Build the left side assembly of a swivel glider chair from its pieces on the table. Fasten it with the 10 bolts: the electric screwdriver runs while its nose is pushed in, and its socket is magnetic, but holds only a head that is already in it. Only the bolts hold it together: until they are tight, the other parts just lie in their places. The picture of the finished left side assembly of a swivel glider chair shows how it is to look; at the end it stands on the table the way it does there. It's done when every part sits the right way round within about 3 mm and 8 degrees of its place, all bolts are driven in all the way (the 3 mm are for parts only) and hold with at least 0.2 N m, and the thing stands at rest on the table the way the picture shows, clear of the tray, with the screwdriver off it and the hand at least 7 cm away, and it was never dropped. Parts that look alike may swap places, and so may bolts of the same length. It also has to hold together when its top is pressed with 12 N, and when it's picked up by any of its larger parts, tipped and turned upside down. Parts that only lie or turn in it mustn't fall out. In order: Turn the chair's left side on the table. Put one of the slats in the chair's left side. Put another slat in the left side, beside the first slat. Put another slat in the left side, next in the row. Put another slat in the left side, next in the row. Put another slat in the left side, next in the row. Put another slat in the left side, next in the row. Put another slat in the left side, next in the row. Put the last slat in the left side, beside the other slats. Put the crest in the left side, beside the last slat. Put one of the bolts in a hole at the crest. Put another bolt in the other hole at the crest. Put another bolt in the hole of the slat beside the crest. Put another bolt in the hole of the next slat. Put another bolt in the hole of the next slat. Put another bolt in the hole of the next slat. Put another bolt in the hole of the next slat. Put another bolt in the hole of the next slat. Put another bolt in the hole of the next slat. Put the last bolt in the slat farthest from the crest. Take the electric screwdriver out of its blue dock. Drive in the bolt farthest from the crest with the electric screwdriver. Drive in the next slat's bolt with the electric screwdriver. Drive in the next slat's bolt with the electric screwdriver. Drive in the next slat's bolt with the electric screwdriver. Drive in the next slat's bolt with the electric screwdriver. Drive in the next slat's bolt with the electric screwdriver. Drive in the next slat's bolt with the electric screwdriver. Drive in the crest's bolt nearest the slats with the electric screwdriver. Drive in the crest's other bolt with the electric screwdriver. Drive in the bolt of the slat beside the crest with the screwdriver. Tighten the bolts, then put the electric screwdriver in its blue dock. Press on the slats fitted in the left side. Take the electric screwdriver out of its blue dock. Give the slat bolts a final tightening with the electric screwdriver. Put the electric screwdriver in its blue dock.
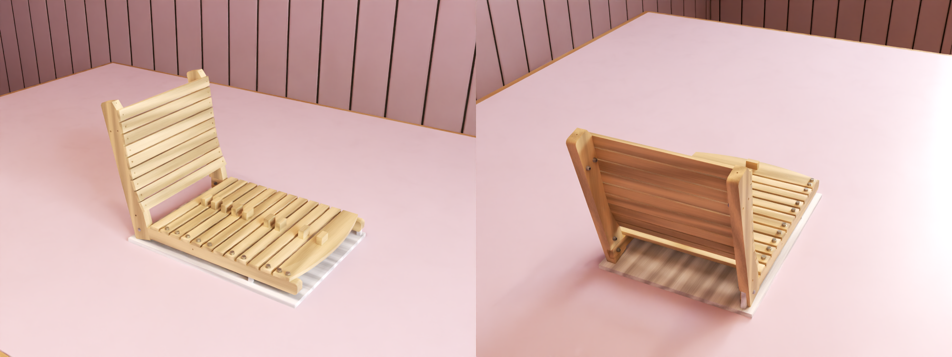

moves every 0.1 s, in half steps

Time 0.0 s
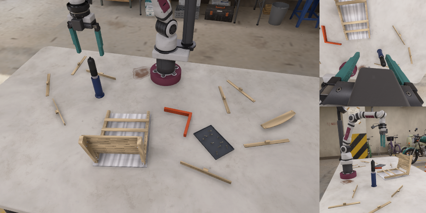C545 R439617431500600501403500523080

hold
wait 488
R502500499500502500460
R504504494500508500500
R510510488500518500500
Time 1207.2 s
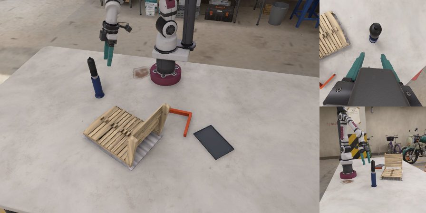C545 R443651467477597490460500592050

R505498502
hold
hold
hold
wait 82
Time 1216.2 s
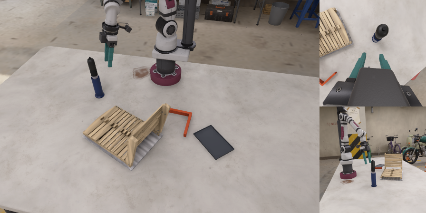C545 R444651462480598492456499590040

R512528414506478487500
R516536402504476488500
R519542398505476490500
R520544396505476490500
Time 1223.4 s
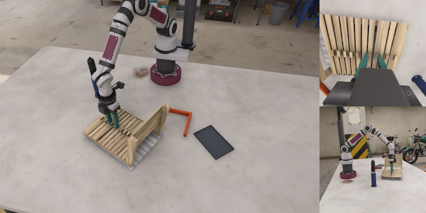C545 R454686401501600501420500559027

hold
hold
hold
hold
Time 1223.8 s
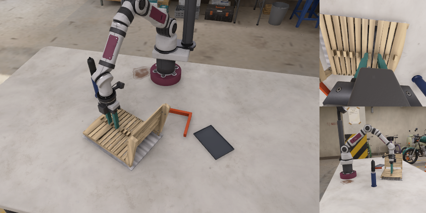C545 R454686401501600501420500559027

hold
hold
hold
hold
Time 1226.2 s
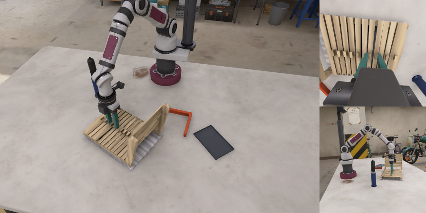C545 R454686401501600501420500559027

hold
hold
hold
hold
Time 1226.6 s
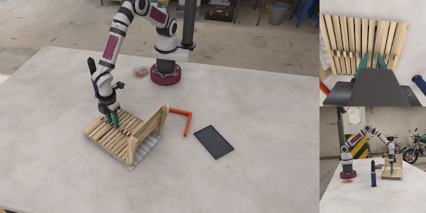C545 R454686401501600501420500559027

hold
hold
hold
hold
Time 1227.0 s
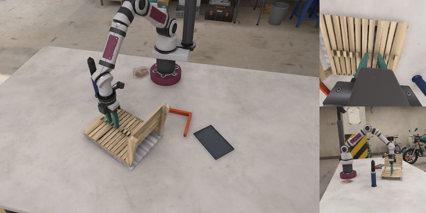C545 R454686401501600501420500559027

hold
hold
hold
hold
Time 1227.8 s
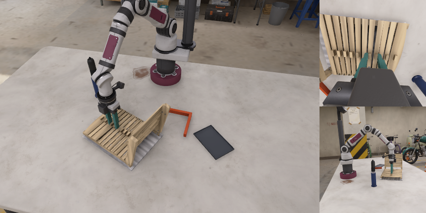C545 R454686401501600501420500559027

hold
hold
hold
hold
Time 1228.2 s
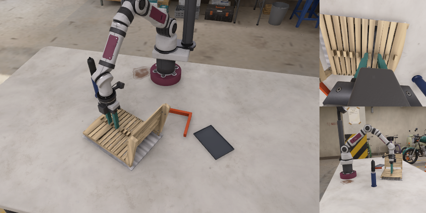C545 R454686401501600501420500559027

hold
hold
hold
hold
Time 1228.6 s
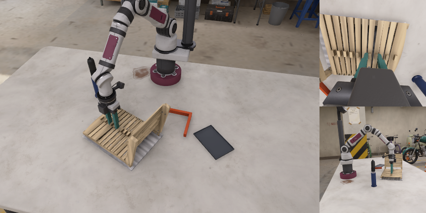C545 R454686401501600501420500559027

hold
hold
hold
hold
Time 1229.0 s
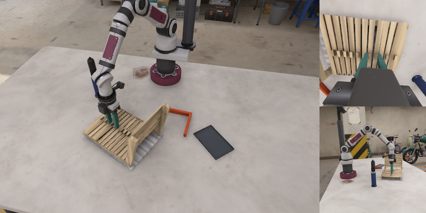C545 R454686401501600501420500559027

hold
hold
hold
hold
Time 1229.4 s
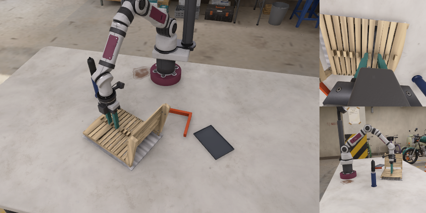C545 R454686401501600501420500559027

R500500500500500500495
R500500500500500500505
hold
hold
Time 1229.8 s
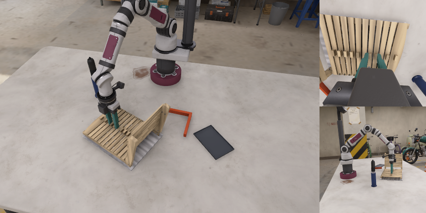C545 R454686401501600501420500559025

hold
hold
hold
hold
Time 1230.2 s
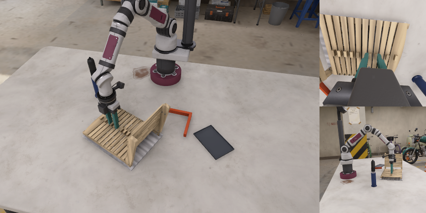C545 R454686401501600501420500559025

hold
hold
hold
hold
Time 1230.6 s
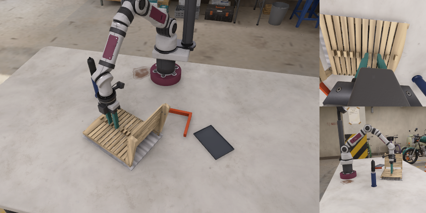C545 R454686401501600501420500559025

hold
hold
hold
hold
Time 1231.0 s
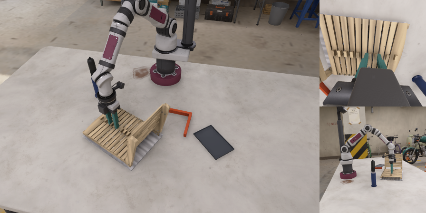C545 R454686401501600501420500559025

hold
hold
hold
hold
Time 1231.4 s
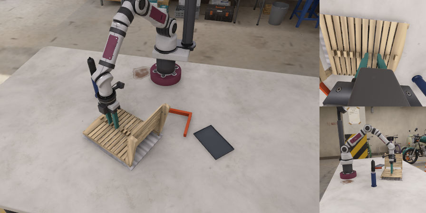C545 R454686401501600501420500559025

hold
hold
hold
hold
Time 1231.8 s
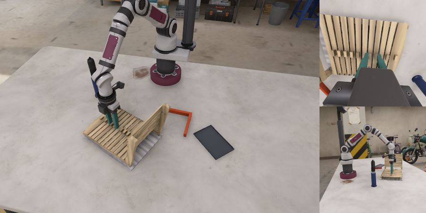C545 R454686401501600501420500559025

hold
hold
hold
hold
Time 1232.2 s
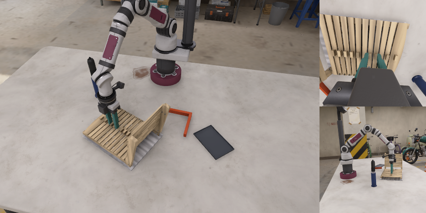C545 R454686401501600501420500559025

hold
hold
hold
hold
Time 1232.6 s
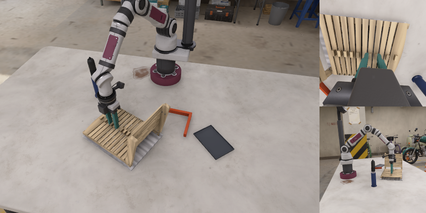C545 R454686401501600501420500559025

hold
hold
hold
hold
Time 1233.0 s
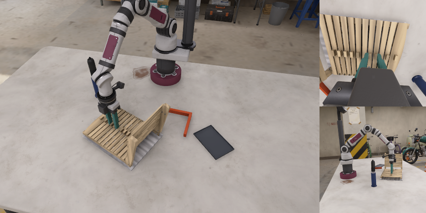C545 R454686401501600501420500559025

hold
hold
hold
hold
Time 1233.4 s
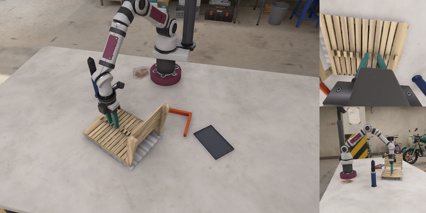C545 R454686401501600501420500559025

hold
hold
hold
hold
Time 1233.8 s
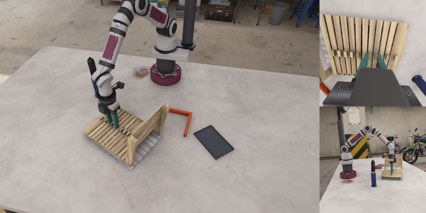C545 R454686401501600501420500559025

hold
hold
hold
hold
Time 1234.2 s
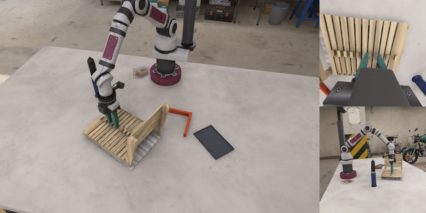C545 R454686401501600501420500559025

hold
hold
hold
hold
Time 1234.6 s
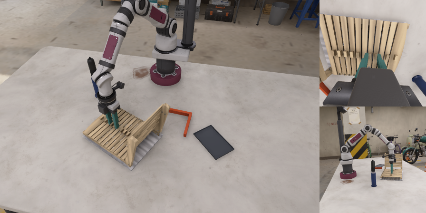C545 R454686401501600501420500559025

hold
hold
hold
hold
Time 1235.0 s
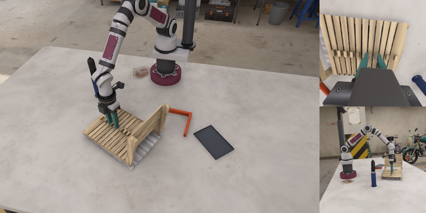C545 R454686401501600501420500559025

hold
hold
hold
hold
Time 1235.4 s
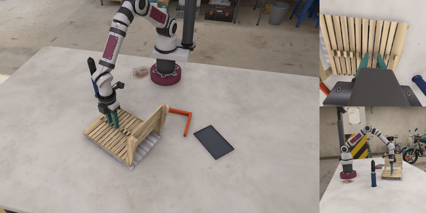C545 R454686401501600501420500559025

hold
hold
hold
hold
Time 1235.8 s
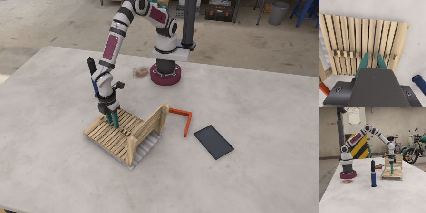C545 R454686401501600501420500559025

hold
hold
hold
hold
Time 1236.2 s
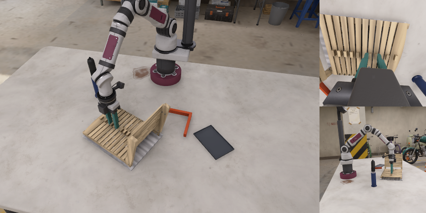C545 R454686401501600501420500559025

hold
hold
hold
hold
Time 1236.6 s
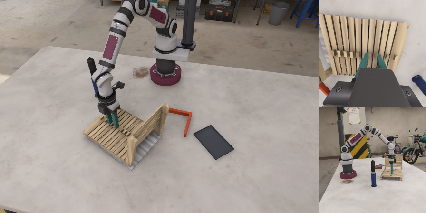C545 R454686401501600501420500559025

hold
hold
hold
hold
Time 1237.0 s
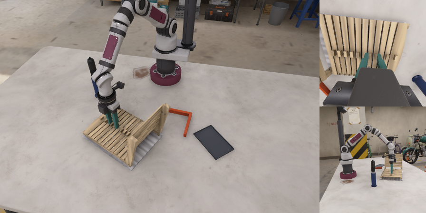C545 R454686401501600501420500559025

R500500500500500500514
R500500500500500500507
hold
hold
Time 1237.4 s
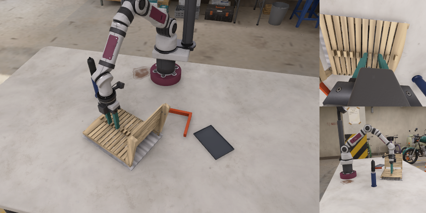C545 R454686401501600501420500559032

hold
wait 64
R500496500
R500490500
R496484495
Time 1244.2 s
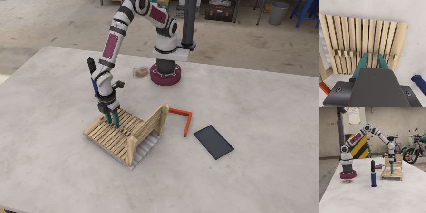C545 R454685401501600501420500559032

R489480487
R478484476
R470494467500500500474
R463500459
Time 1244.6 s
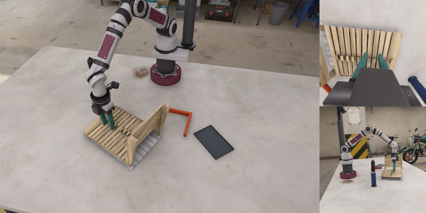C545 R449682395501600501420500560031

R457502456
R460502458
R466504462
R476510471
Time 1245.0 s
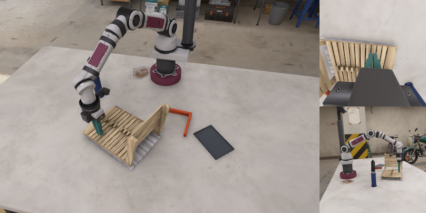C545 R442683387501600502420500560002

R483516483
R490516491
R497514497
R499508498
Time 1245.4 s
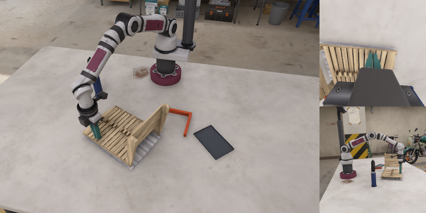C545 R440686386501600501420500560002

hold
hold
R500500500
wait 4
R500502500
R500506500
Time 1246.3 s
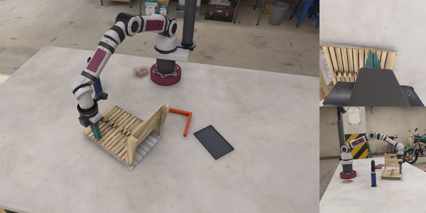C545 R440686386501600501420500560002

R500506500
R500506500
R500506500
R500508500
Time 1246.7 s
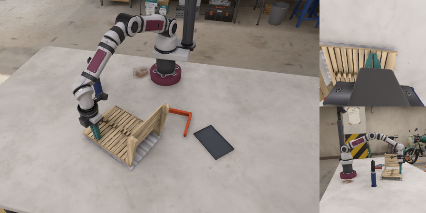C545 R440687386500600501420500560002

hold
R500510500
hold
hold
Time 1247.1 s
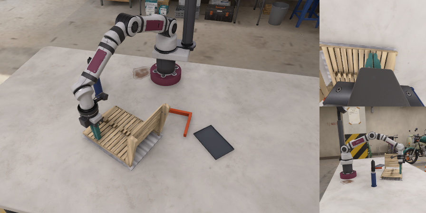C545 R440687386500600501420500560002

hold
R500508500
hold
R500510500
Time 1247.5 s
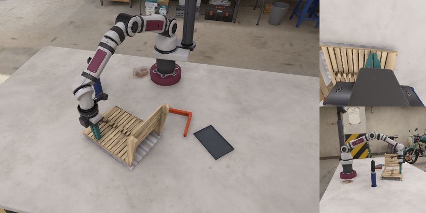C545 R440687386500600501420500560002

hold
hold
hold
hold
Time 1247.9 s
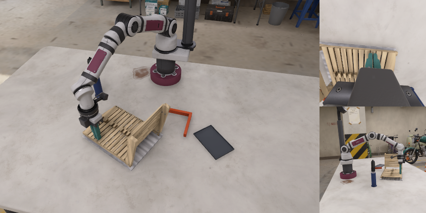C545 R440687386500600501420500560002

hold
hold
R500504500
R500498500
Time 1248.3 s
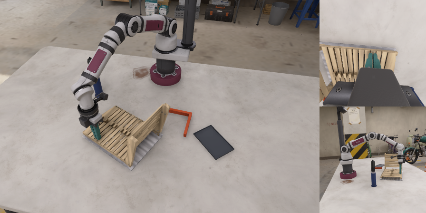C545 R440687386500600501420500560002

R504488505
R509476513
R523476527
R537482539500500500538
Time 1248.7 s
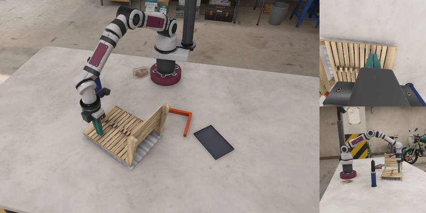C545 R443683389500600500420500560002

R543488546
R543492546502500499500
R536496538
R527498526
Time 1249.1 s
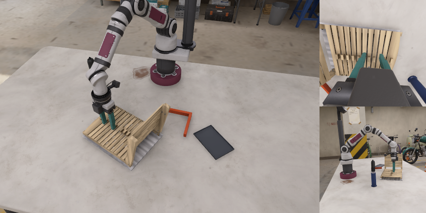C545 R451682398500600500420500560040

R515498516
hold
hold
hold
hold
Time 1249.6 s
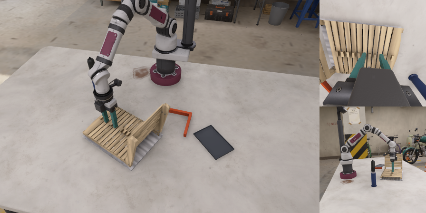C545 R452681399500600501420500559040

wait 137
R500498500
R501492502
R500484506500502500500
R498470522498506501500
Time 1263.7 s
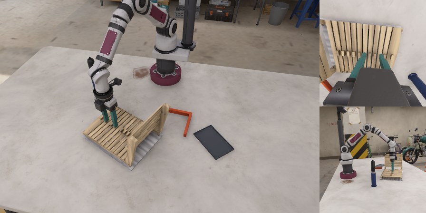C545 R452680399500600501420500560040

R494460541497510503500
R490460568495516504500
R488464590493520505514
R490470602494522507500
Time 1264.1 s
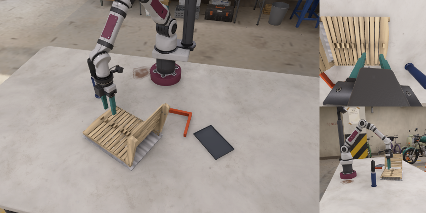C545 R451672412498600496426501568040

R491474604494522507500
R489476605496522506500
R487476606497522508500
R486476604497524508500
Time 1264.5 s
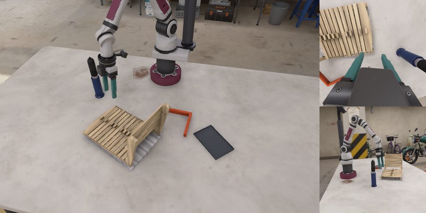C545 R449667433492599492437501578054

R487478606495524510500
R482480603496524512500
R477480601495524515500
R461480588494522517500
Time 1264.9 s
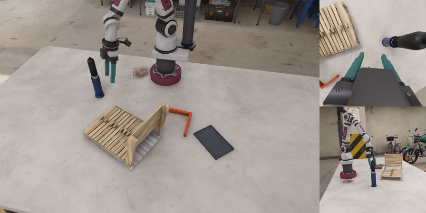C545 R445662454482598488451502587054

R450482571495518519500
R451488547498512516500
R463494525500506511500
R476496511500504506500
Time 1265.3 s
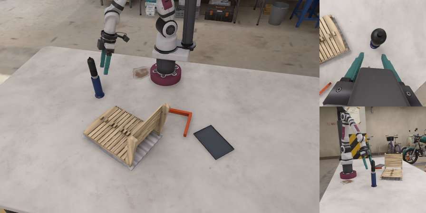C545 R437660464471595486459501591054

hold
hold
hold
hold
